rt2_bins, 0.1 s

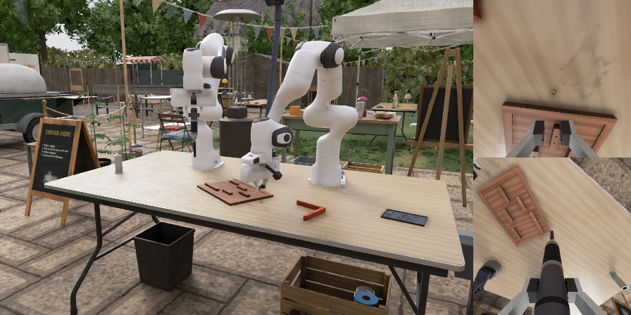R 451 -160 355, 0 0 -100, 55 -84 0, 30. L 472 178 70, 0 0 -100, 92 -38 0, 18. Camera 1811 738 511, -87 -44 -21, -45 89 0

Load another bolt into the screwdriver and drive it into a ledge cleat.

0 128 128 128 128 128 128 255 127 128 126 128 128 109 198
